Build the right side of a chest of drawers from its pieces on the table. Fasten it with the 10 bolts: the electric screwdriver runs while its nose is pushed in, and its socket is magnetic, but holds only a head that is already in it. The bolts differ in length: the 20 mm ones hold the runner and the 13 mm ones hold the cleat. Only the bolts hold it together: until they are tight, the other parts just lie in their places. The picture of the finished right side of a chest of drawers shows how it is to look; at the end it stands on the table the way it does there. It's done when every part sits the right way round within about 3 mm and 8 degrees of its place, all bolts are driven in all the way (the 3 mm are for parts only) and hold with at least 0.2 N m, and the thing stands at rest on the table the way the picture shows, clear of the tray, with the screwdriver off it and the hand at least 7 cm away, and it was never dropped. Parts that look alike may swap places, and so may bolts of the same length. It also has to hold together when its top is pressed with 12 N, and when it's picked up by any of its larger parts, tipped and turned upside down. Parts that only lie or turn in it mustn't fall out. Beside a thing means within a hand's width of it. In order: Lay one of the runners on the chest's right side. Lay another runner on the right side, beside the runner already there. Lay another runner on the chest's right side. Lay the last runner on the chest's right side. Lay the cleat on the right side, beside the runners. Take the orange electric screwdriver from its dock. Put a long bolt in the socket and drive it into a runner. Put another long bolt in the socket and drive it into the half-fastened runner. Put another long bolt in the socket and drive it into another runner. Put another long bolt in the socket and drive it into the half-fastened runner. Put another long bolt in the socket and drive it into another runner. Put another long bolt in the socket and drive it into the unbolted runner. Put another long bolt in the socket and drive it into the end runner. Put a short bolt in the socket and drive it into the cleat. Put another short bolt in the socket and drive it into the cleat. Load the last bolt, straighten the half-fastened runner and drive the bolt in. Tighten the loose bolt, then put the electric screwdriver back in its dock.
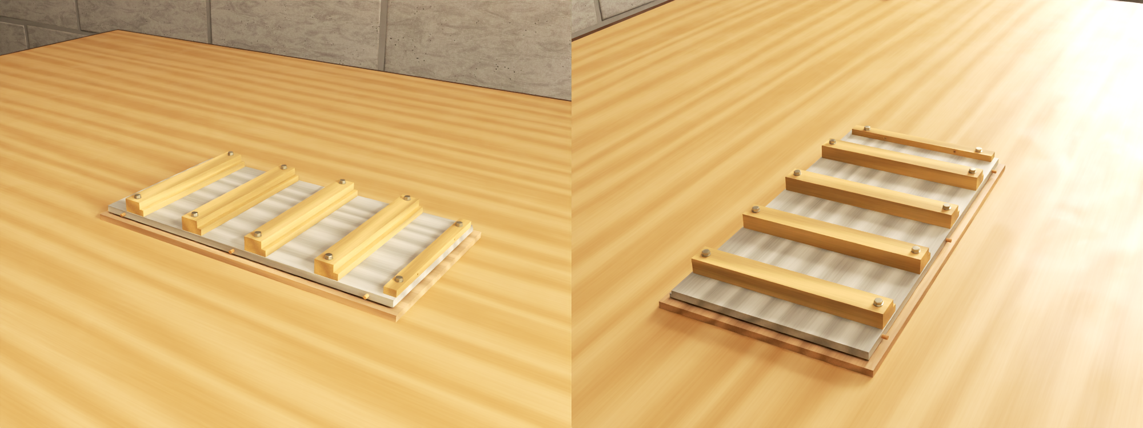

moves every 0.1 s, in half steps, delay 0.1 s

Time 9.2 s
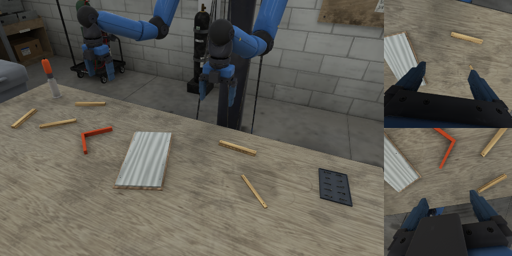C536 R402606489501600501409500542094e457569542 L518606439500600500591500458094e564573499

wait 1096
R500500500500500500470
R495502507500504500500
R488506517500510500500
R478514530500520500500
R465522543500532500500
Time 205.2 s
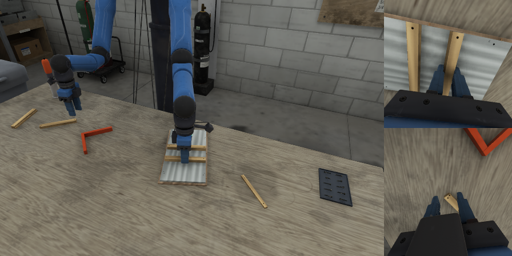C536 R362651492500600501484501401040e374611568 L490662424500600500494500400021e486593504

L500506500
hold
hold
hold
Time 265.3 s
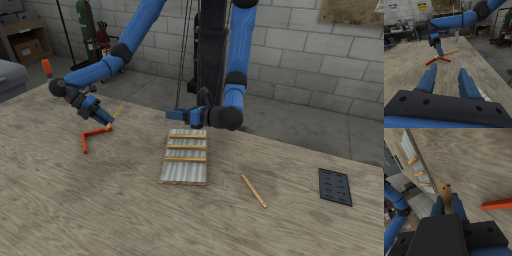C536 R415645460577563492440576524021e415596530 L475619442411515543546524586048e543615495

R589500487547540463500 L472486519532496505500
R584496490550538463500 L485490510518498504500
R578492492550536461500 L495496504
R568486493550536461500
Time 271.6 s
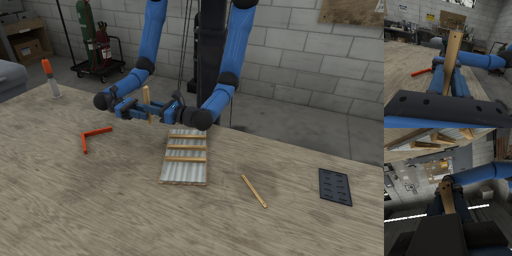C536 R455628453591501458542499591040e436618549 L453619454409501542542499591021e536618503

hold
R498500501 L501498502
R492500503 L506498498
R485498507 L513500495
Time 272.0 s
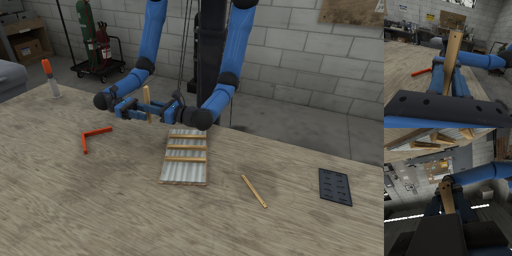C536 R455628453591501458542499591042e436618549 L453619454409501542542499591021e537618503

R474500513 L521502488499500496500
R467500516 L528508478497500487500
R462500517 L533522467495498474500
R464500516 L535536454491498459500
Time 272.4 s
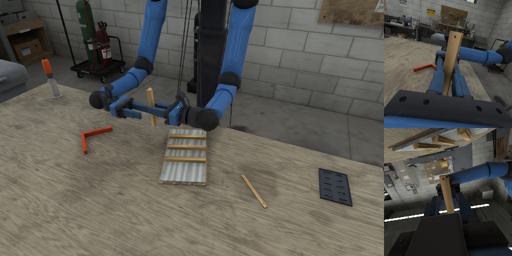C536 R449628456591500458542499591042e434618550 L458621450410508542542498591021e538617501

R473500511 L537546443488498443500
R487498505 L541554435485494433500
R494498502 L542556434483492430500
L544556433483490430500
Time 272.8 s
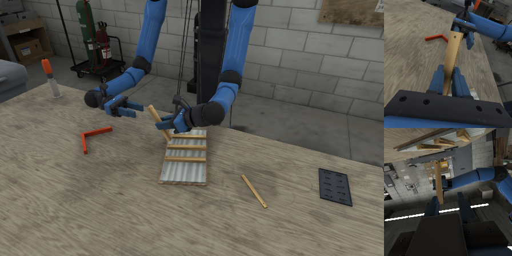C536 R444628458591500458542499591042e432617550 L467632436421550536536489593021e537612492

L544554433480488429500
L545554431479486430500
L547550430479484430500
L545546431475484433500
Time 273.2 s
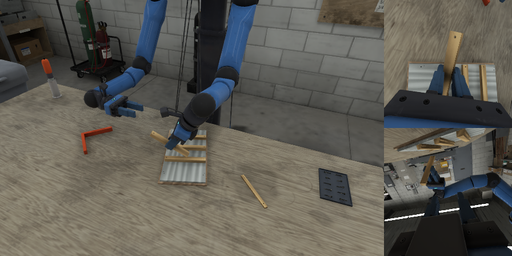C536 R444628458591500458542499591042e432617550 L477644421456588520520487597021e532605484

L540540438476486440500
L533532451480490452500
L521520466484494467500
L512512480490496480500
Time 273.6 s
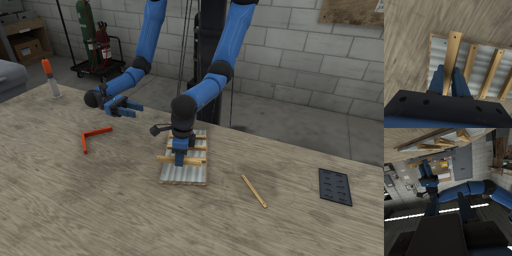C536 R444628458591500458542499591042e432617550 L486652408494600503507497600021e524597479

L505506491495498491500
hold
hold
hold
hold
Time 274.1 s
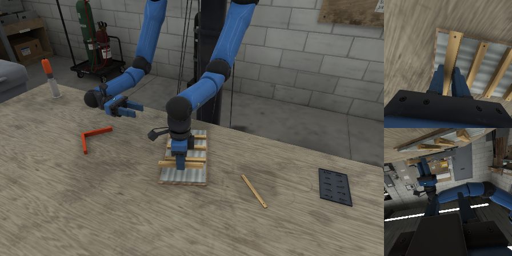C536 R444628458591500458542499591042e432617550 L487653406501600500505500600021e522595478

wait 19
L501500502
L504506499
L507516499
L509526498
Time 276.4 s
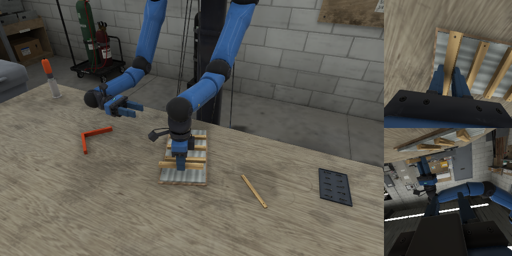C536 R444628458591500458542499591042e432617550 L487654406501600500505500600021e522595478

L510532500
L507526499
L503520500
L501514502
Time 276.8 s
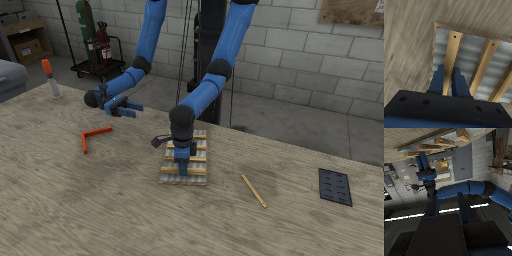C536 R444628458591500458542499591042e432617550 L489660406501600500505500600021e523596478

L501508502
L501504502
L500504500
L500504500
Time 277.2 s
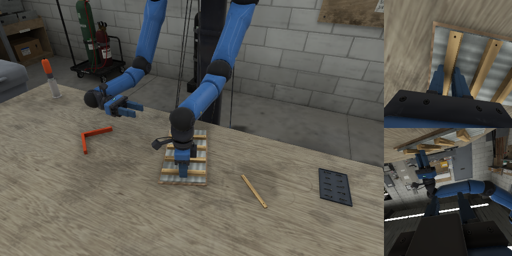C536 R444628458591500458542499591042e432617550 L489662406501600500506500600021e523596479

hold
hold
hold
hold
hold
hold
R500500500
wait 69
L500500500
hold
L498500501500500500519
hold
hold
hold
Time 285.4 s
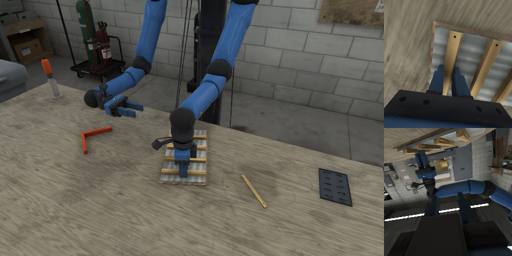C536 R444628458591500458542499591042e432617550 L489663406501600500505500600021e523596479

hold
hold
L500496500
L502490499
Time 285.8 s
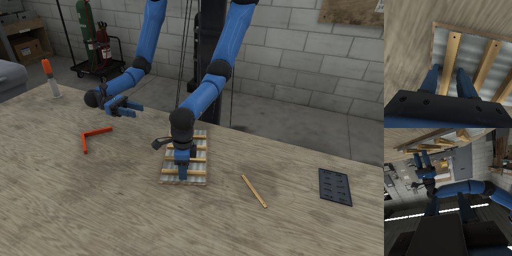C536 R444628458591500458542499591042e432617550 L489663407501600500506500600040e523596479

L503480500
L506466501500502500500
L520458502500508500500
L541460501500516500500
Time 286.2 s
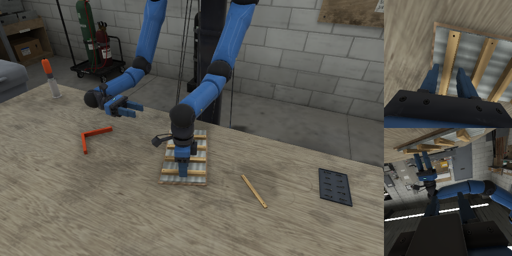C536 R444628458591500458542499591042e432617550 L490658406501600500506500600040e523597479

L563470499502524499494
L582484497502532499500
L592496497500536500500
L596496499500538500504
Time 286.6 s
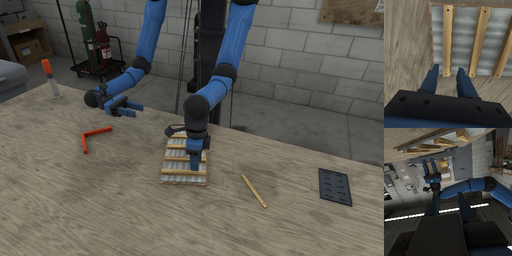C536 R444628458591500458542499591042e432617550 L503651406501600500524500597040e530601481

L598496502500538500500
L600498501500538500500
L600500501502538499500
L596500499502538499500
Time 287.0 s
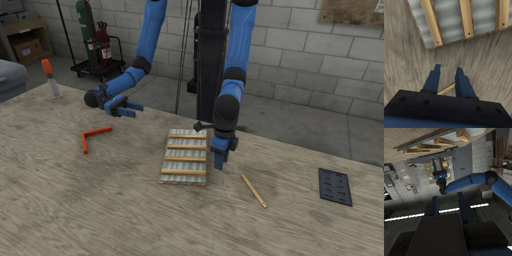C536 R444628458591500458542499591042e432617550 L525651406500600500551500586034e541606483

L596498499499538498500
L597498500499538498500
L597498500500540500500
L597498500500540500500
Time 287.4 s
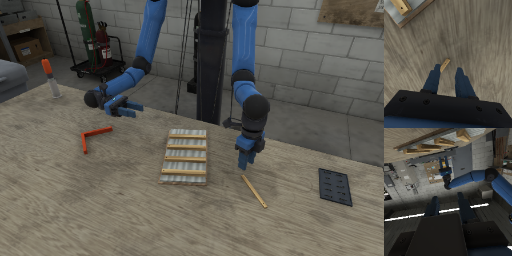C536 R444628458591500458542499591042e432617550 L546651406500600500574500567034e550608484

L591498500502536499500
L583498499500532497500
L566498499499526498500
L544500501500518500500
